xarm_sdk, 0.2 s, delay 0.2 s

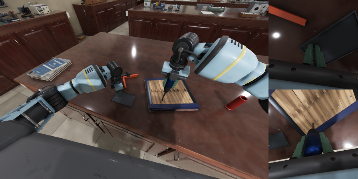R 556 -99 171, -1 0 -100, -17 -99 0, 35. L 568 201 15, 1 0 -100, -84 -54 0, 6. Base. Head 12 50. Camera 198 16 522, 64 13 -76, 20 -98 0
right.set_servo_cartesian([556.2, -98.5, 171.5, 180.0, 0.3, -9.7])
right.set_gripper_position(269)
left.set_servo_cartesian([568.0, 200.9, 15.1, -179.7, -0.2, -57.4])
left.set_gripper_position(47)
base.move(0.0, 0.0, 0.0)
head.move(11.6, 49.6)

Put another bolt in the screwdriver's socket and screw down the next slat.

right.set_servo_cartesian([556.4, -99.5, 166.5, 179.9, 0.3, -9.7])
right.set_gripper_position(192)
left.set_servo_cartesian([568.4, 200.9, 14.1, -179.8, -0.2, -57.4])
left.set_gripper_position(30)
